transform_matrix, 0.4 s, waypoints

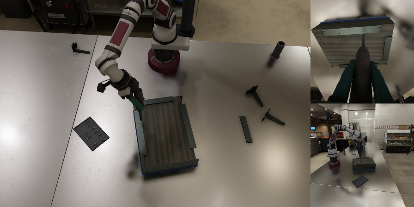R 423 -65 233, -3 40 -91, -100 -7 0, 32. Camera 981 36 1108, -54 -5 -84, -8 100 0
matrix: 0.062 -0.998 -0.031 0.423 -0.913 -0.069 0.403 -0.065 -0.404 0.003 -0.915 0.233; gripper: 0.032

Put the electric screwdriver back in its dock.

matrix: 0.015 -0.997 -0.080 0.450 -0.965 -0.035 0.260 0.081 -0.262 0.073 -0.962 0.245; gripper: 0.000
